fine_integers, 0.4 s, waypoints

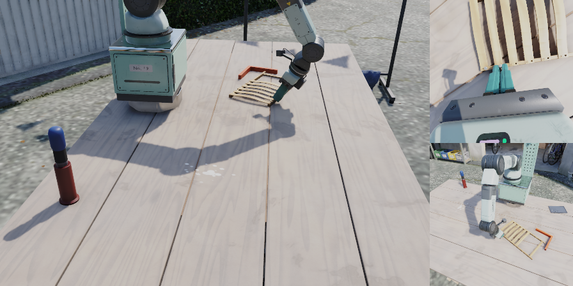R 446 38 27, -45 19 -87, 40 92 0, 6. Camera 402 -1425 634, -11 87 -48, 99 13 0
44585,3834,2696,-5409,-25791,-1377,624

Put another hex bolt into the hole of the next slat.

44581,4047,2586,-5414,-25800,-1379,359
